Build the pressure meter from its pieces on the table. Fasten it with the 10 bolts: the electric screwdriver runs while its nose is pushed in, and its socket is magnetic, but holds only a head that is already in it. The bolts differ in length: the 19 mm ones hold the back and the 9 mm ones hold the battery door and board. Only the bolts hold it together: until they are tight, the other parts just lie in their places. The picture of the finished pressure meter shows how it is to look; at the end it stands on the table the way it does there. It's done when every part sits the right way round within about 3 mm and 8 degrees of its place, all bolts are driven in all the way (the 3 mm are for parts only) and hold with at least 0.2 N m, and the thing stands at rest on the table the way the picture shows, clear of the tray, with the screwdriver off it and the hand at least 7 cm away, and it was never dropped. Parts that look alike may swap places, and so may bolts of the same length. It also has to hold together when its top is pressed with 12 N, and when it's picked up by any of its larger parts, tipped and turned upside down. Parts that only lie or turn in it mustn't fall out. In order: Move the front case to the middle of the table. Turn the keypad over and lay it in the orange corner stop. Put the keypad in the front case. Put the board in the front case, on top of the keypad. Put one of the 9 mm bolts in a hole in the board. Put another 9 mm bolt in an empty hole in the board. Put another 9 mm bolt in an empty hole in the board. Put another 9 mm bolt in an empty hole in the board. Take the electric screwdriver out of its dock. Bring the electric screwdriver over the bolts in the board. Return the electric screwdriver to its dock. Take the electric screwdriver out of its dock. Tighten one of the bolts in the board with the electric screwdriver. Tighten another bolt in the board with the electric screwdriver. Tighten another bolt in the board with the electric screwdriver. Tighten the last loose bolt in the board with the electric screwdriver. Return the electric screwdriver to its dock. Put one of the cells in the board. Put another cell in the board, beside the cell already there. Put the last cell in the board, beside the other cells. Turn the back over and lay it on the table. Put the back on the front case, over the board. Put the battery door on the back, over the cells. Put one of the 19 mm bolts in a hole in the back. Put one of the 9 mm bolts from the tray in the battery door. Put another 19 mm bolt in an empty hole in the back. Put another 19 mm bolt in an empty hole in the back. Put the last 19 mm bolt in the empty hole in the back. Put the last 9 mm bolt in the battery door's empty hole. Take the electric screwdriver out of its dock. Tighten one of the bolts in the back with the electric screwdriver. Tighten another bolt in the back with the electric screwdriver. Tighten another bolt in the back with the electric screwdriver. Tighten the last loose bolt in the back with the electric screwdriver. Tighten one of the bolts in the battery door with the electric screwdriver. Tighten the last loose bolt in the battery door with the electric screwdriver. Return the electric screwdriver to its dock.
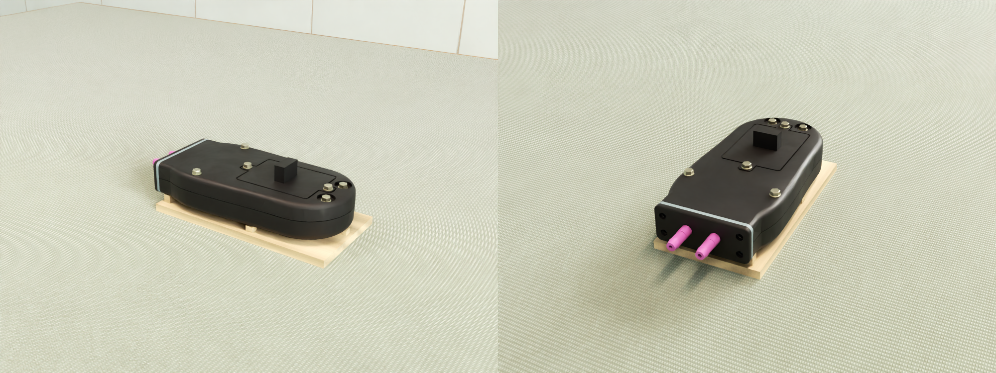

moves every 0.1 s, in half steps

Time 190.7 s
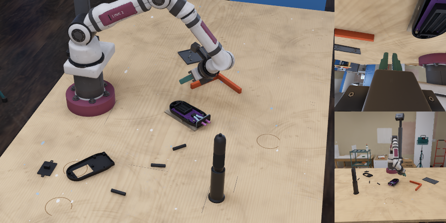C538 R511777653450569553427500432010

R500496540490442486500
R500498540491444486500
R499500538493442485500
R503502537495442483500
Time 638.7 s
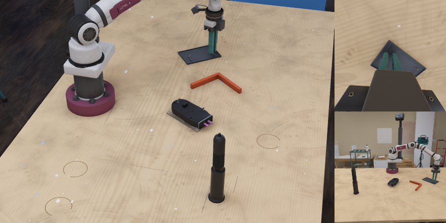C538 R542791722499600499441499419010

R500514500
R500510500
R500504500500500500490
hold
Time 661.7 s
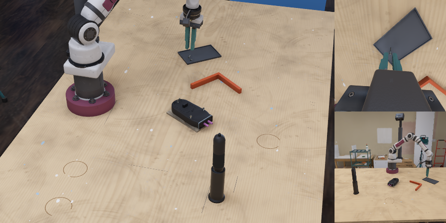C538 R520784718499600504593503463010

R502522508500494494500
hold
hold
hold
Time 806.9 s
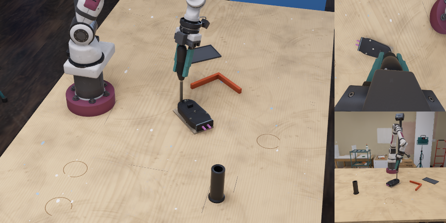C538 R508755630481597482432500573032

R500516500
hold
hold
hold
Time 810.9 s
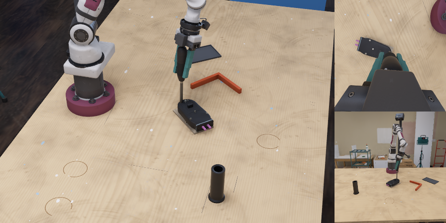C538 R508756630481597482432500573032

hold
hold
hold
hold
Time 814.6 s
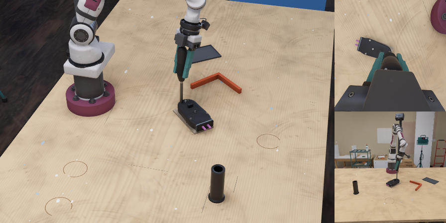C538 R508756630481597482432500573032

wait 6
R500508500
R500496500
R505490494507500502500
R509494482517500507500
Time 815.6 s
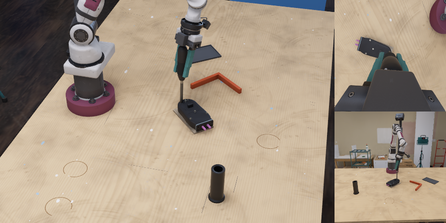C538 R509755629479597486432496573032

R513500475524500511500
R514502471524500511500
R514504471523500512500
R516506470523500512500
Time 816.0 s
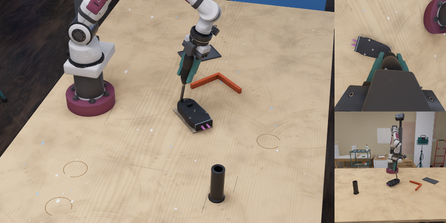C538 R512756623469595506434474570032

R516508472523500512500
R516508472523500512500
R512508477516500510500
R505504490
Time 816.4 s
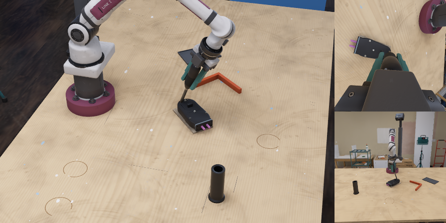C538 R514758618461590521437457565032

R500496500499498498500
R500490500
R497482505494500495500
R492476515485500492500
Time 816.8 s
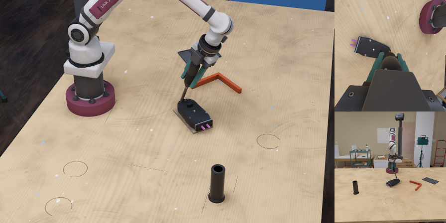C538 R514755619464592517435462566032

R486476523476500489500
R486480523473500487500
R488486523475500487500
R488490523475502487500
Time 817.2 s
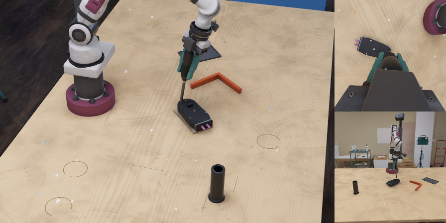C538 R511752624473596499432482571032

R488494521472500485500
R488494523474500485500
R491496518480500489500
R496496508
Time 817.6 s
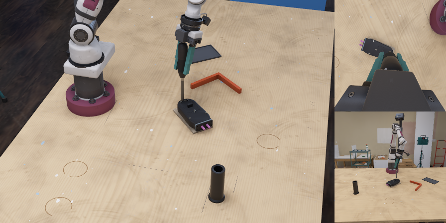C538 R509752628482597482431500573032

hold
hold
hold
hold
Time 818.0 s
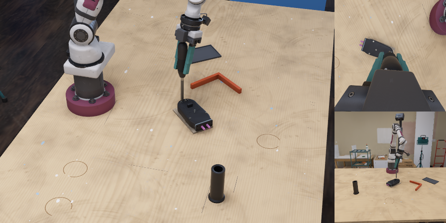C538 R509751628481597483432500573032

hold
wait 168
R501498502
R507500508
R515502514
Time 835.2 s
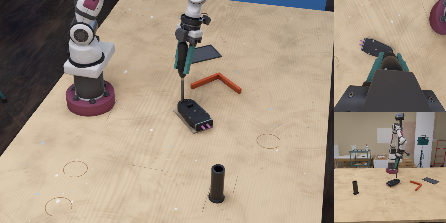C538 R509751629481597483432500573032

R515502514
R509500510
R506502505
R503504503
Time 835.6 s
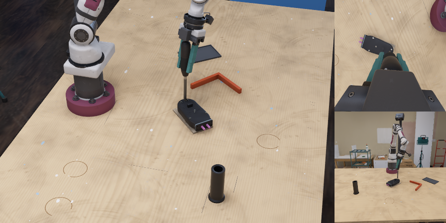C538 R512752631481597483432500573032

R501506502
R500506500
R500504500
R500504500
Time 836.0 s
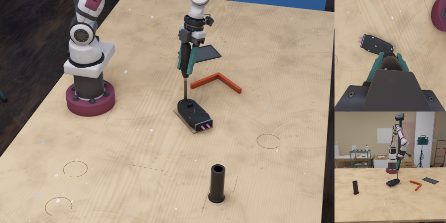C538 R512754631481597483432500573032

R500506500
R500510500
R498512501
R498512501
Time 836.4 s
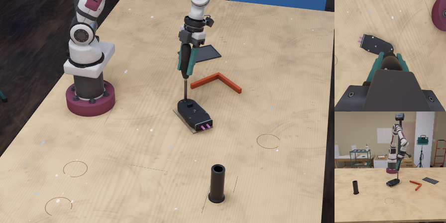C538 R512754631481597482432500573032

hold
R500508500
hold
hold
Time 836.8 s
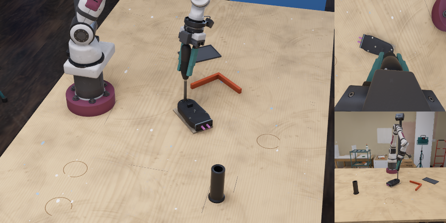C538 R512755631481597482432500573032

hold
R500506500
hold
hold
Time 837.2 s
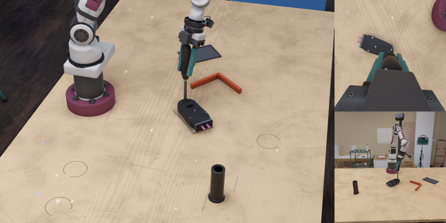C538 R512755631481597482432500573032

R500506500
R500510500
R500512500
R500514500
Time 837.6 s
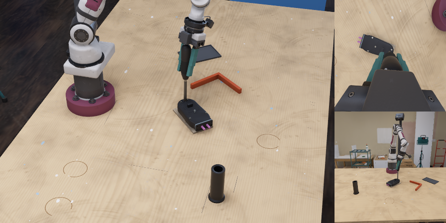C538 R512755631481597482432500573032

hold
hold
R499516498
hold
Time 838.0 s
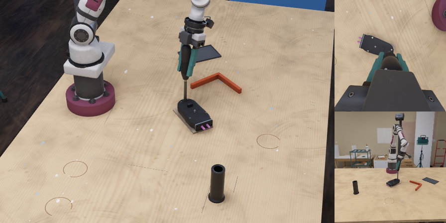C538 R512755631481597482432500573032

hold
hold
R498516501
hold
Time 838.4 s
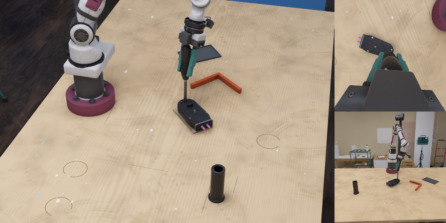C538 R512756631481597482432500573032

hold
hold
hold
hold
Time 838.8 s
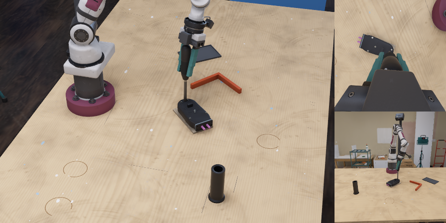C538 R512756631481597482432500573032

R500516500
hold
hold
hold
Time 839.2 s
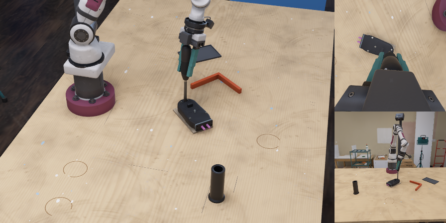C538 R512756631481596482432500573032

R497516499
hold
hold
hold
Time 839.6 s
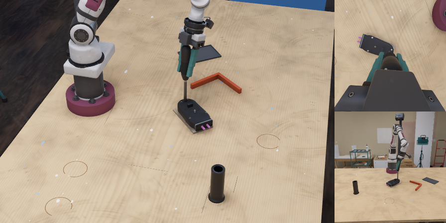C538 R512756631481597482432500573032

hold
hold
hold
hold
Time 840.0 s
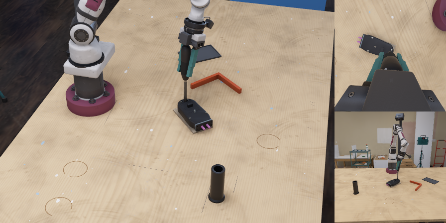C538 R512756631481597482432500573032

hold
hold
hold
hold
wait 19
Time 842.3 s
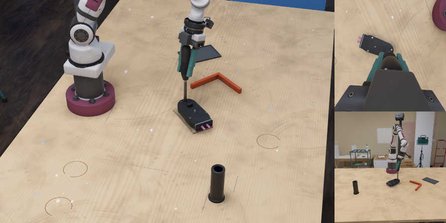C538 R512756631481597482432500573032

hold
hold
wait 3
R500514500
R500502500
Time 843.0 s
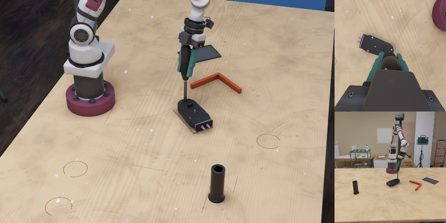C538 R512756631481597482432500573032

R500490500502500499500
R505490488509500503500
R509496476520500511500
R513500469525500513500
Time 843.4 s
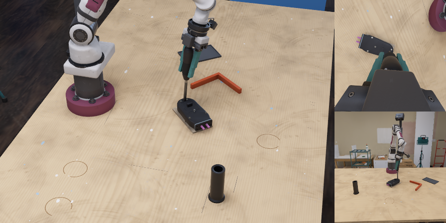C538 R513754628475597494432488572032

R517504467524500511500
R518506469522500510500
R516508472522500510500
R515510472525500513500
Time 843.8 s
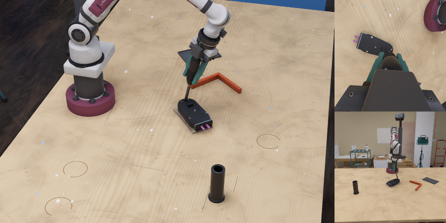C538 R516756622467593512434468568032

R513510475523500512500
R508508485513500507500
R501502496
R498492501
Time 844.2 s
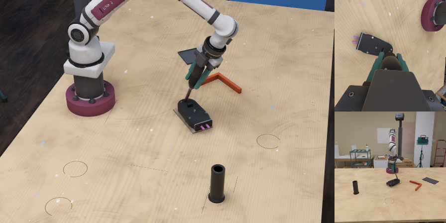C538 R517757619463591520436459565032

R499486503
R496480508490500495500
R493478513480500489500
R495478504475500487500
